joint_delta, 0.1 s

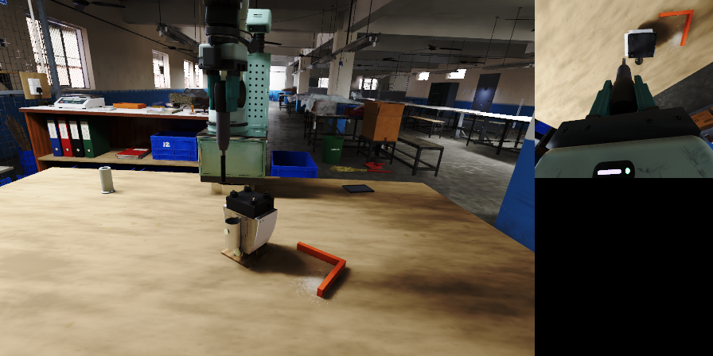R joints -26 20 -24 100 9 62 29, 451 26 368, -1 0 -100, 50 86 -1, 37. Camera 1076 125 413, -95 1 -32, 0 100 4

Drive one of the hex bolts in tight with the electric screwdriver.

R492510506495504494510463
